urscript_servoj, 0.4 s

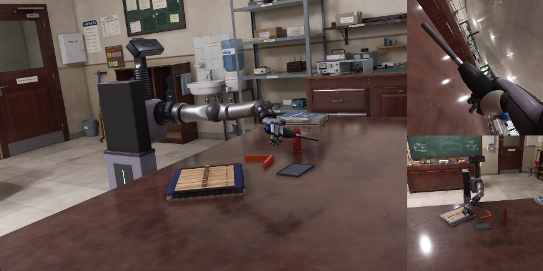R joints 53 90 -79 20 74 -44 29, -150 -841 152, -48 -20 -86, -50 -74 45, 0, tips 12 50 97, 17 40 99, 4 30 99, -9 38 95. Torso joints 605. Base. Camera -1496 -1586 526, 76 61 -20, 60 -79 -11
servoj([0.9304, 1.5774, -1.3870, 0.3531, 1.2896, -0.7736, 0.5076])
rq_move(255)
set_thumb([0.012, 0.050, 0.097])
set_index([0.017, 0.040, 0.099])
set_middle([0.004, 0.030, 0.099])
set_ring([-0.009, 0.038, 0.095])
set_torso([0.605])
set_base([0.000, 0.000, 0.0000])

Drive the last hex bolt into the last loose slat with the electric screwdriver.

servoj([0.6420, 1.6652, -1.5934, 0.3667, 1.9562, -1.2367, 0.5464])
set_thumb([0.021, 0.061, 0.092])
set_index([0.017, 0.037, 0.099])
set_middle([0.004, 0.028, 0.098])
set_torso([0.608])
set_base([0.000, 0.000, -0.0002])
